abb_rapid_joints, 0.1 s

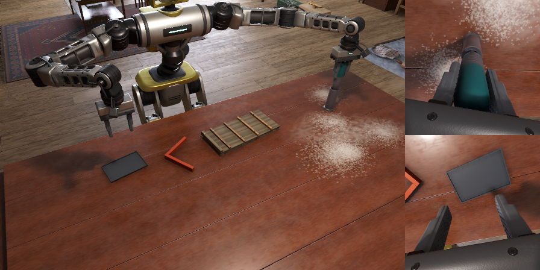R joints 58 74 -52 121 86 -100 44, 359 -321 183, 0 1 -100, 0 -100 -1, 60. L joints 63 76 -51 60 78 -98 -30, 395 621 183, 0 0 -100, -18 -98 0, 34. Torso joints 389. Base. Camera 1241 -427 880, -69 32 -65, 43 90 -1
T_ROB_R: MoveAbsJ [58.2,74.0,-52.3,121.0,86.4,-100.0,43.7], vmax, fine, tool0;
T_ROB_R: g_MoveTo 59.9;
T_ROB_L: MoveAbsJ [63.4,76.4,-51.2,60.2,78.3,-98.0,-29.8], vmax, fine, tool0;
T_ROB_L: g_MoveTo 33.9;
Set_torso [389.0];
Set_base [0.0,0.0,0.0];

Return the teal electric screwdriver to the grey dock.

T_ROB_R: MoveAbsJ [58.1,74.1,-52.3,121.0,86.4,-99.8,43.6], vmax, fine, tool0;
T_ROB_L: MoveAbsJ [63.0,76.4,-51.3,60.1,78.3,-97.6,-29.8], vmax, fine, tool0;
T_ROB_L: g_MoveTo 0.4;
Set_base [-0.1,0.0,0.0];
